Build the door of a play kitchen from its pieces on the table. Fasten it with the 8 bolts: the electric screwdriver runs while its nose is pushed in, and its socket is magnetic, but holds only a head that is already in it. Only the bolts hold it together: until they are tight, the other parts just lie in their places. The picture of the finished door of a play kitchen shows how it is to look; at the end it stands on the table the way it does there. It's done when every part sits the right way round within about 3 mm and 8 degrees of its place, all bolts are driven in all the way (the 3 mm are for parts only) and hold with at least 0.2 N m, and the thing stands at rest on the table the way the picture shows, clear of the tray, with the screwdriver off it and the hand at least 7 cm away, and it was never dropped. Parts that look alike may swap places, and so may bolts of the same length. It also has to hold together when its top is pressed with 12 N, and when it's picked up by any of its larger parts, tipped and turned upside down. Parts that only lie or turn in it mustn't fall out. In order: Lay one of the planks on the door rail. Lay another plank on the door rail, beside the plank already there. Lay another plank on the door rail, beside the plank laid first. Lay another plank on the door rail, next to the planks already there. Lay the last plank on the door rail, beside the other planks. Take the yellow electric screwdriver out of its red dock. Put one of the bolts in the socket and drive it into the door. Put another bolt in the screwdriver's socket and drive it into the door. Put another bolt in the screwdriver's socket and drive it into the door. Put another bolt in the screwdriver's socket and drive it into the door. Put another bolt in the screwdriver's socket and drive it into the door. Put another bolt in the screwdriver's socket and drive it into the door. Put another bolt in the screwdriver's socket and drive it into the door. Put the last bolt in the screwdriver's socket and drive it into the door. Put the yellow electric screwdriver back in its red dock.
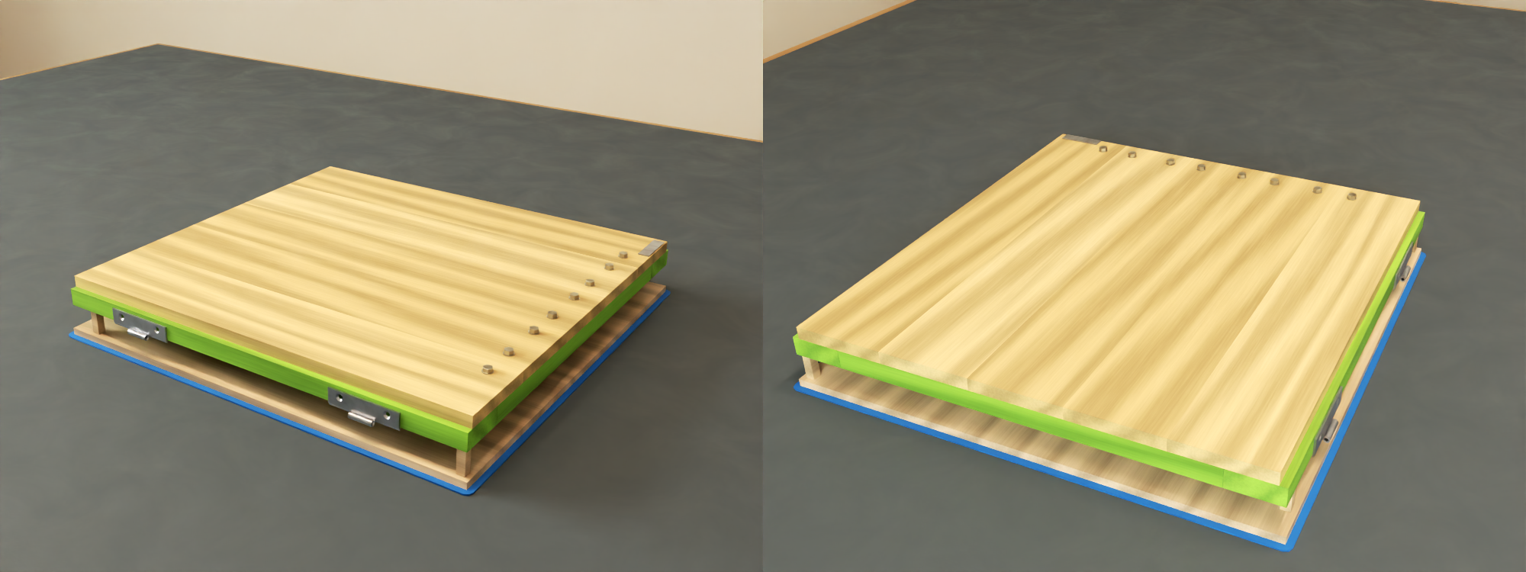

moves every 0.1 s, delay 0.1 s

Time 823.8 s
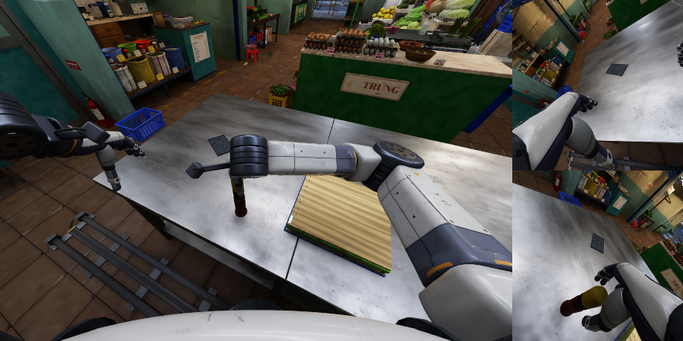C548 R485607330499600500475500597069t515505625i524589625m506589625r490540566l479539560e574575315 L417582324500600500499500400096t515512623i521394624m504394625r487393622l472396602e358553243 E500548

R500523500
R499515500
R500506500
hold
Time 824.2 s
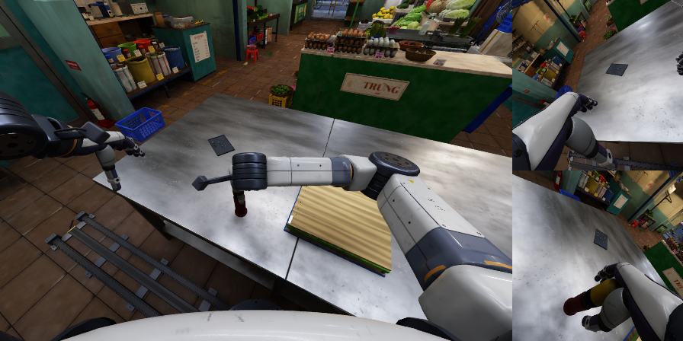C548 R485615330499600500475500597069t515505625i524589625m506589625r490540566l479539560e574578314 L416582324500600500499500400096t515512623i521394624m504394625r487393622l472396602e358553243 E500548

hold
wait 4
R500501500
R499502499
R499504499
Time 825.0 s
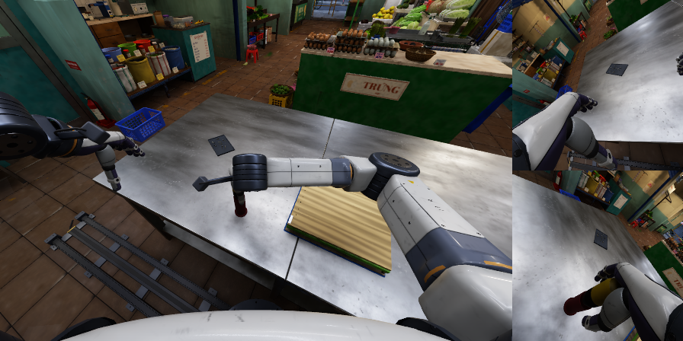C548 R485615330499600500475500597069t515505625i524589625m506589625r490540566l479539560e574579314 L416582324500600500499500400096t515512623i521394624m504394625r487393622l472396602e358553243 E500548

R499504499500500501500
R500504499
R500504499
R500504499
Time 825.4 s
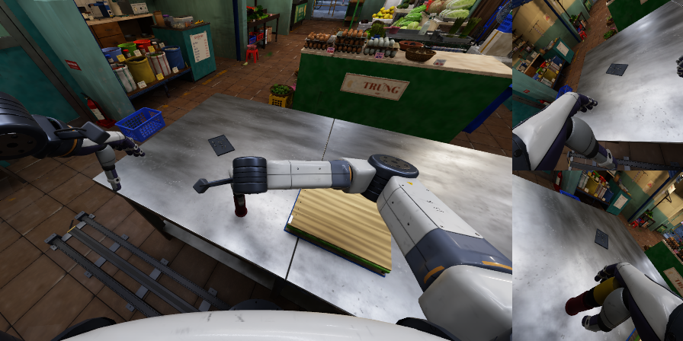C548 R484617329498600500475500597069t515505625i524589625m506589625r490540566l479539560e574580313 L417582324500600500499500400096t515512623i521394624m504394625r487393622l472396602e358553243 E500548

R499505498
R500500500
hold
hold
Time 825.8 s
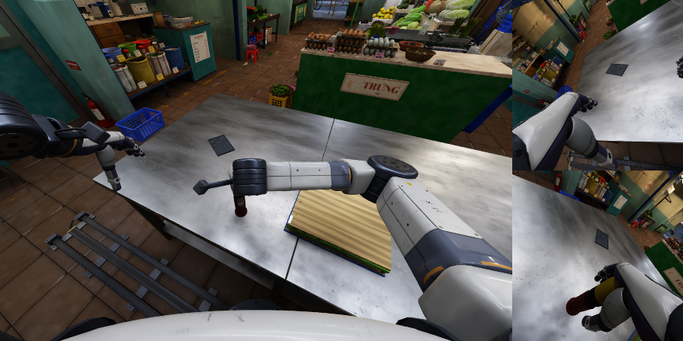C548 R484617329498600500475500597069t515505625i524589625m506589625r490540566l479539560e574580313 L417582324500600500499500400096t515512623i521394624m504394625r487393622l472396602e358553243 E500548

hold
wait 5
Rt500505500i500495500m500495500
hold
Rm500495500
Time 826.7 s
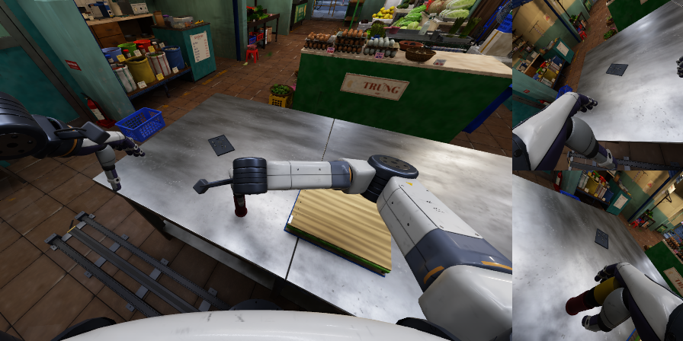C548 R484617329498600500475500597065t515507625i524586625m506587625r490540566l479539560e574580313 L416582324500600500499500400096t515512623i521394624m504394625r487393622l472396602e358553243 E500548

Rt500504500i500495500m500495500
Rt500504500i500495500m500495500
Rt500504500i500495500m500495500
Rt500504500i500495500m500495500
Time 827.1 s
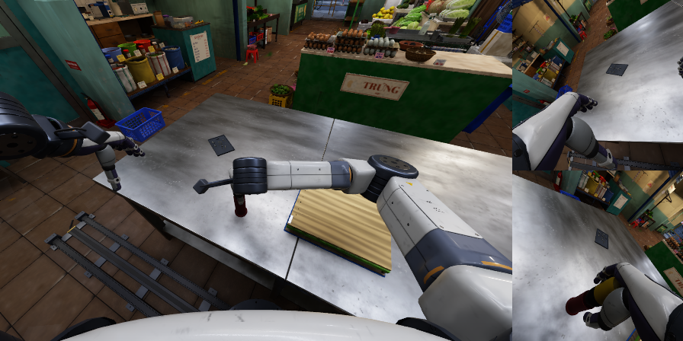C548 R484617329498600500475500597054t515512625i524580625m506580625r490540566l479539560e574580313 L416582324500600500499500400096t515512623i521394624m504394625r487393622l472396602e358553243 E500548

Rt500504500i500495500m500495500
Rt500504500i500495500m500495500
Rt500504500i500495500m500495500
Rt500504500i500495500m500495500
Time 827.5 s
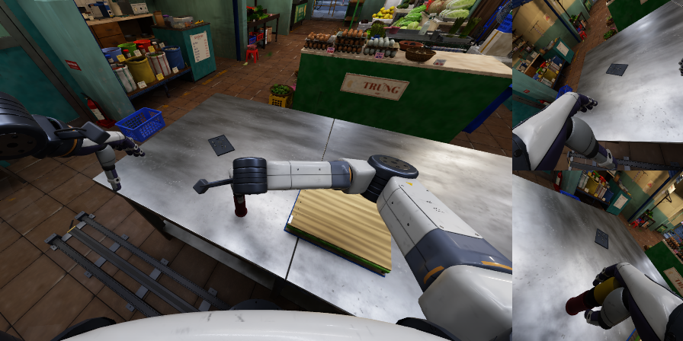C548 R484617329498600500475500597043t515516625i524574626m506574625r490540566l479539560e574580313 L416582324500600500499500400096t515512623i521394624m504394625r487393622l472396602e358553243 E500548

Rt500504500i500495500m500495500
Rt500505500i500494500m500495500
Rt500505500i500494500m500495500
Rt500505500i500499500m501500500
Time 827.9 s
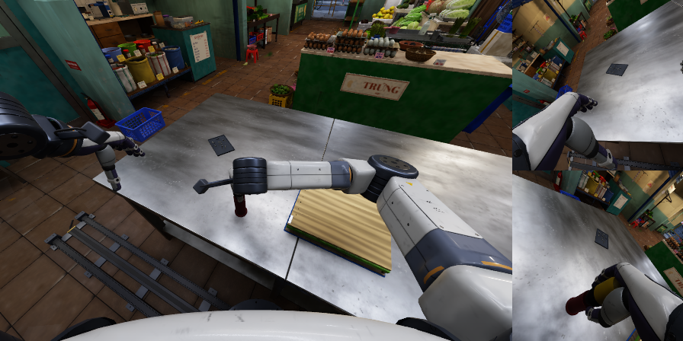C548 R484617329498600500475500597033t515521625i524569626m506569626r490540566l479539560e574580313 L417582324500600500499500400096t515512623i521394624m504394625r487393622l472396602e358553243 E500548

R500500499t500501499i500498499m500498499
Rt500512497i499493498m500493497r500500498l500500498
Rt501522494i498487497m499487496r500500497
Rt502528491i498484495m499485494r500500497l501500497
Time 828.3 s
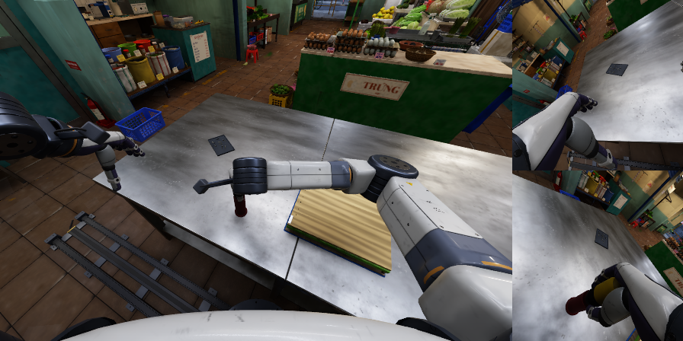C548 R484617329498600500475500597030t516523624i524568626m506569625r490540566l479539559e574580313 L416582324500600500499500400096t515512623i521394624m504394625r487393622l472396602e358553243 E500548

Rr500500497
Ri498484495r500500497l501501497
Rr500500497
Rr500500497l500500498
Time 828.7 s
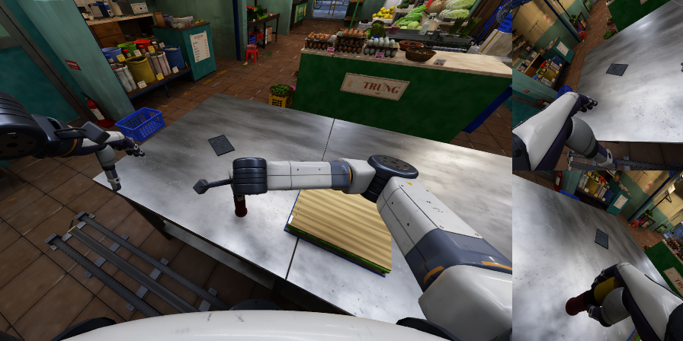C548 R484617329498600500475500597027t515525624i524567625m505567625r490540561l479540555e574580313 L417582324500600500499500400096t515512623i521394624m504394625r487393622l472396602e358553243 E500548

Rr500500497l500500498
Rl500500498
Rr500501498l500501498
Rr500501498
Rl500501499
Rr499501499l500501499
